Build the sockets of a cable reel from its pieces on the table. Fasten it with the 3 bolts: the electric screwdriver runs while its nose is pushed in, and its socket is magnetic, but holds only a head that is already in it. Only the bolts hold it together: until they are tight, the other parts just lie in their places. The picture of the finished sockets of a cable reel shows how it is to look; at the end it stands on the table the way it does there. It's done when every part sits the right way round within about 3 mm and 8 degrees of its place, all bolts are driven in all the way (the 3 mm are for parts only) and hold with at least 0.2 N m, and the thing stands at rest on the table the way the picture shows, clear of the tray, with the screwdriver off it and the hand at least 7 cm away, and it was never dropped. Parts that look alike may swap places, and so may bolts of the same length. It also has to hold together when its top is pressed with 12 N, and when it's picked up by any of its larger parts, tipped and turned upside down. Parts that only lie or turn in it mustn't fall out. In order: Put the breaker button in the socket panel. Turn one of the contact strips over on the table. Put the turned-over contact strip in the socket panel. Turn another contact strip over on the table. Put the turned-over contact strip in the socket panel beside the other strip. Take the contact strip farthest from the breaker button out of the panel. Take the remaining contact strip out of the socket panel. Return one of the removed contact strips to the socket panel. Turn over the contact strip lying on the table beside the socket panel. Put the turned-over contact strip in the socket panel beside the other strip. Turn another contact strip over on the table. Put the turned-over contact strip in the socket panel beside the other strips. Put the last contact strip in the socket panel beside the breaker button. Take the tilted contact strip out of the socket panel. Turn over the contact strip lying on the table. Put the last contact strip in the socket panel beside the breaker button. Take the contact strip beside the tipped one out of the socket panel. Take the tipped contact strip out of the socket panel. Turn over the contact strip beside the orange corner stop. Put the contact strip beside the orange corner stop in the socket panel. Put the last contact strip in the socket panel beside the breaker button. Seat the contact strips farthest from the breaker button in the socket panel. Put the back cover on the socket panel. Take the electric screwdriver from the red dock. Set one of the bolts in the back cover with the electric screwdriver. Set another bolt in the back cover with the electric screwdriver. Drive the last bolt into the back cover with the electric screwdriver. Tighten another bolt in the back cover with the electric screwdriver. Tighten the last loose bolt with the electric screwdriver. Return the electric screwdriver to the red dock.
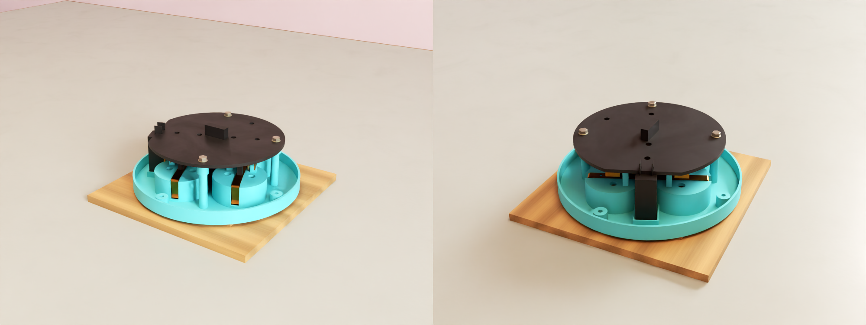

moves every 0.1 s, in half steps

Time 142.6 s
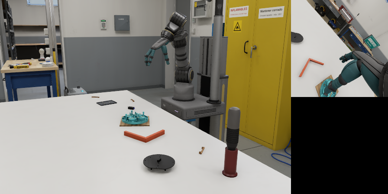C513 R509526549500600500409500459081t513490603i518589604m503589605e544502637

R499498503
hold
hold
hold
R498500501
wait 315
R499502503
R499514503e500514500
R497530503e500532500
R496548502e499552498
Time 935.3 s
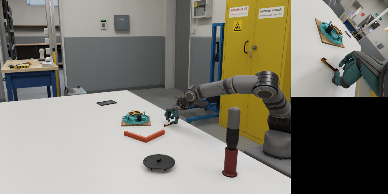C513 R527604569493599510439488578007t514525591i515554591m505536563e610542499

R497498503
R497498503
R497496503
R497494503
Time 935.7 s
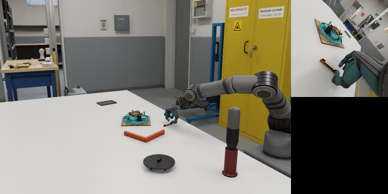C513 R527603570493599510439488578007t514525591i515554591m505536563e610542500

R500482500500500494500
R504470498498500486500
R507464495495502472500
R510466494493502462500
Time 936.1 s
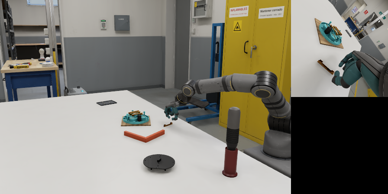C513 R528599569502600508439495579007t514525591i515554591m505536563e609542501

R510472494494502464500
R509480496495502472500
R506488498
hold
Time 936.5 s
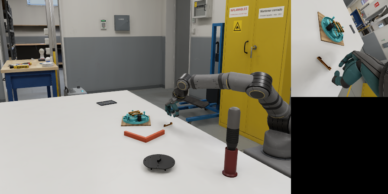C513 R530596568517598506440506579007t514525591i515554591m505536563e606544503

R500498500499500498500
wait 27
Rt501499501i500502502
Rt500492508i498509510
Rt500480513i498522513
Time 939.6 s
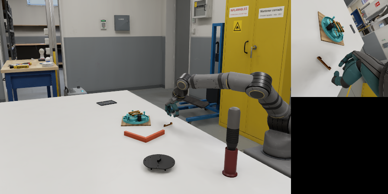C513 R530595568518598505440506579011t515523593i514557596m505536563e606544504

Rt499472511i498530509
Rt499474505i500524502
Rt499484500
Rt499492498
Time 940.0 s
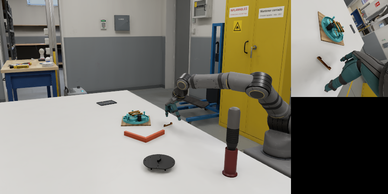C513 R530595568518598505440506579057t513493604i512588604m505536563e606544504

hold
hold
hold
hold
Rt500503501i500499500
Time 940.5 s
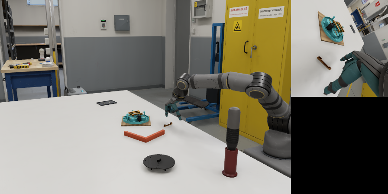C513 R530595568518598505440506579060t513490603i513589604m505536563e606544504

Rt500512502i500494502
Rt500517501i500489501
Ri500486501
Rt500511500i500489500
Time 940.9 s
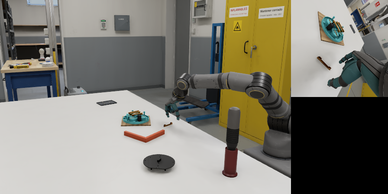C513 R530595568518598505440506579037t513506604i513575606m505536563e606544504

Rt500511500i500490500
Rt500515500i500489500
Ri500489500
Rt500509500i500488500
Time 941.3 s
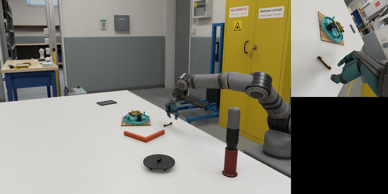C513 R530595568518598505440506579016t513520605i513562606m505536563e606544504

Rt500499500i500496500
Rt501511497i502486496m500500498
Rt502526490i504474489m500500497
Rt504536482i506466481
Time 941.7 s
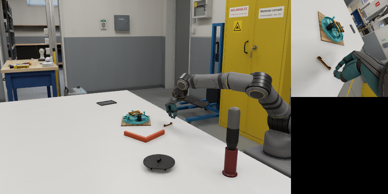C513 R530595568518598505440507579000t513535600i516542600m505536560e606544504

Rt504527485i504476486m500500497
Rt505523487i503480488m500500497
Rt507520489i503483490
Rt504483507i497518508m500500504
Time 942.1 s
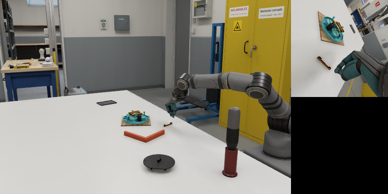C513 R530595568518598505440506579000t509544597i517533597m505536558e606544504

hold
Rt504483507
Rt503489504
Rt502496501i499504501
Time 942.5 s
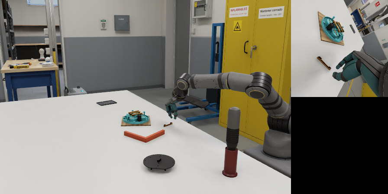C513 R530595568518598505440506579005t511527604i513552605m505536562e606544504

hold
hold
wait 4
R497500499
R489502494505498496500t500505499i500496499
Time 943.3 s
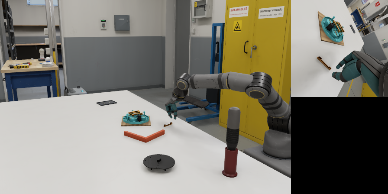C513 R530595568518598505440506579006t513526604i513552605m506536562e606544504

R477506486509494490500t501511497i502490497m500500498
R465510478516492485500t501516495i502485495m500500497
R458512470518490482500t499497501i499504501m500500501
R453516465520490481500t499492502
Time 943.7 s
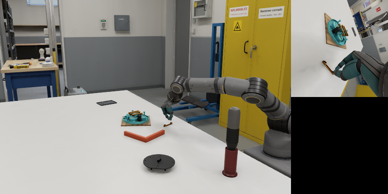C513 R524597565526596515437505577000t513533603i514547604m506536561e602548503

R455518464520490481500i499507502
R462522470517492484500
R473524481513494488500
R485524489509496494500
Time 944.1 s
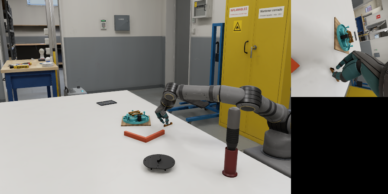C513 R519600560533591525434503575005t512527604i513551605m506536563e596556502

R492522497
hold
hold
R500502500
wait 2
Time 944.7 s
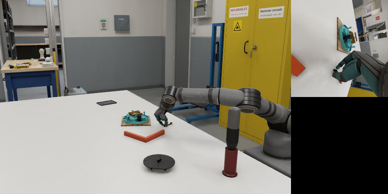C513 R518602560533591527433502574005t512527604i513551605m506536563e596558501

hold
hold
hold
hold
hold
hold
R500500500
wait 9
Re502488510
hold
hold
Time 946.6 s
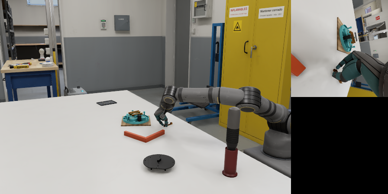C513 R518602560533591527433502574005t512527604i513552605m506536563e596557502

hold
hold
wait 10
Ri499500501
Rt500502500i500498500
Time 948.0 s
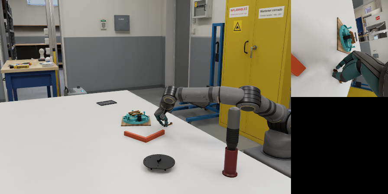C513 R518602560533591527433502574005t512527604i513551606m506536563e596556503

hold
Rt501507499i501493498m500500498
R501500502t501507498i501492497m500500497
Rt501504499i501495498
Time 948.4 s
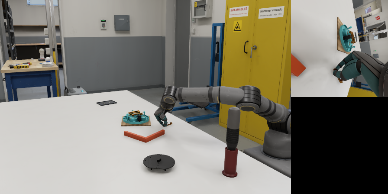C513 R518602560533591527433503574000t513532604i514547604m506537560e596556503

Rt500504499i500496499m500500497
hold
Rm500500497
Ri501496499
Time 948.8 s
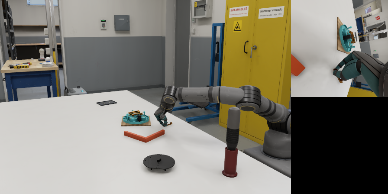C513 R518602560533591527433503574000t513532604i514546605m506537557e596556503

Rt500505499m500500497
hold
hold
Ri500495498m500501499
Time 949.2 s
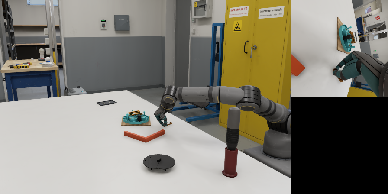C513 R518602560533591527433503574000t513532604i514547605m506537555e596556503

hold
Rt501505498
hold
hold
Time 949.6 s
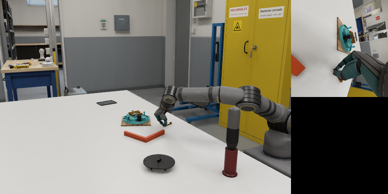C513 R518602560533591527433503574000t513532604i514546605m506538554e596556503

hold
Ri501495499
R500496500497500503500
R501486502490500508500
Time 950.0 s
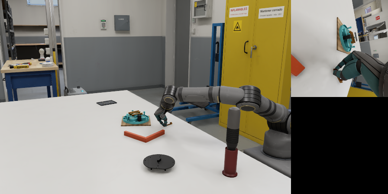C513 R518602560532591526433503574000t513532604i514546605m506538554e596556503

R503470501482500518500
R505452502470500532500
R508444503459498543500
R507444508451498550500
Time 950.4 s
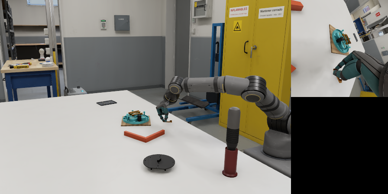C513 R518595560515598509432504573000t513532604i514546605m506538554e601547505

R508454510446500554500
R508468510445500557500
R509480507445500557500
R509490507445500557500
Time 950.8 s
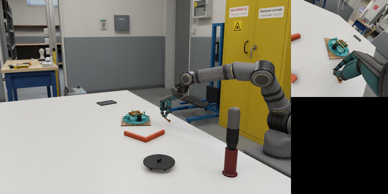C513 R518590560483596478430505572000t513532604i514546605m506538554e613534514

R509496505445500555500
R509498505445500555500e551464578
R509498505448500553500
R507500506455500549500
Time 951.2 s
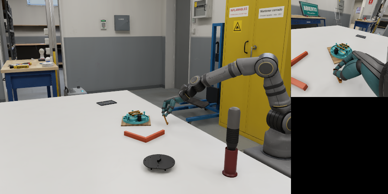C513 R519590559457575450428505570000t513532604i514546605m506538554e622527527

R504504505465500540500
R499510503
R498512501490500513500
R498514501
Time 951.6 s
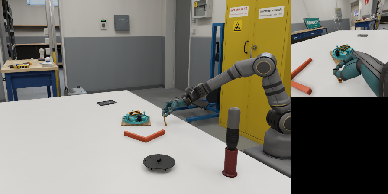C513 R519591560447562442428504569000t513532604i514546605m506538554e622527531

R501512502
R507508506
R512506513
R518504517
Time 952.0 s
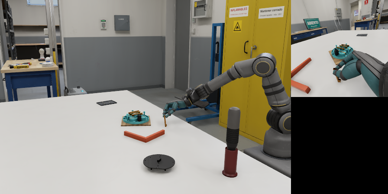C513 R520592561447561441428504569000t514532604i514546605m506538554e622527531

R521504520501500497500
R521502520507500491500
R520502522512500487500t500505499
R517504521515500483500i501494498
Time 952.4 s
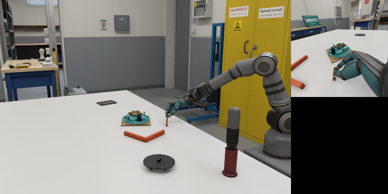C513 R524593564450566444428504569000t514533604i514546605m506538554e623526532

R517506521517500482500
R518508518518500482500
R517510515518500480500
R516514513518500480500
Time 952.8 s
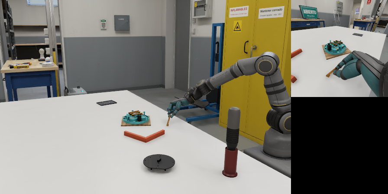C513 R527594568457576451429505570000t513533604i514545605m506538554e625526532

R513516512516500481500
R512520513517500482500
R511522511517500482500t500505498
R509524507518500482500
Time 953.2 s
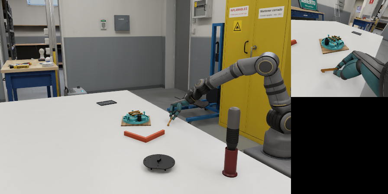C513 R530598570466584459429506570000t513534604i514544605m506538554e624526530

R506524504517502484500
R504524500518504491500t501504499
R503520501516506498500
R502514499
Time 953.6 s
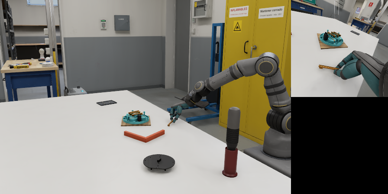C513 R531602571469590468431502572000t513535603i514544605m506538554e623526529

R500508500t501502499i500498499
Rt500500499i500499500
Rt500499500i500501500
Rt500498500i500502500
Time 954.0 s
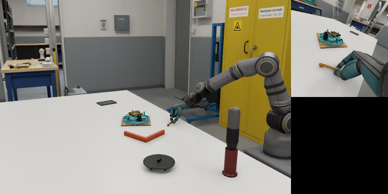C513 R531602571469590469431501573000t513534603i514545605m506538554e624526528

Rt500498500i500503500
Rt500498500i500502500
Ri500502500m500500501
Rt500498500m500499502
Rt500497501i499502501m500499503
Ri499502501
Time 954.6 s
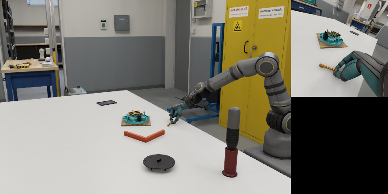C513 R531602571469590469431501573000t513530604i514549605m506537557e624526528

Rt500498501i499502500m500500502
Rm500500502
Rt500499500
Rm500500502
hold
Rm500500502
hold
Rm499500502
hold
Rm500500501
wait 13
Rt500502500i500499500
Ri500498500
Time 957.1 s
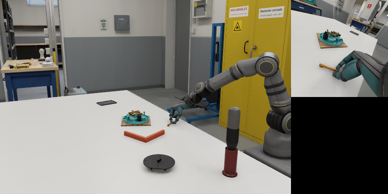C513 R531602571469590469431501573002t513529604i513550605m506537562e624526528

Rt501506499i501495499m500500498
Ri501494498m500500497
Rt500505498
Rm500500497
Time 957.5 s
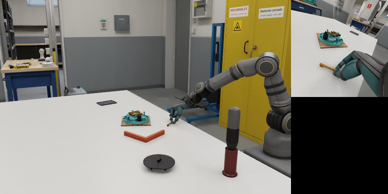C513 R531602571469590469431501573000t513532604i514547604m506537560e624526528

Rt500504499
Rm500500497
hold
Rm500500497
hold
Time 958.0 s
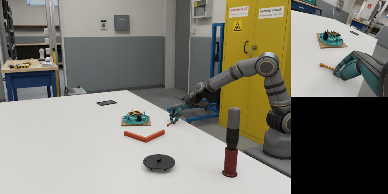C513 R531602571469590469431501573000t513532604i514547604m506537555e624526528

Rm500501498
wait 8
R499490498
R498476496
R500454496
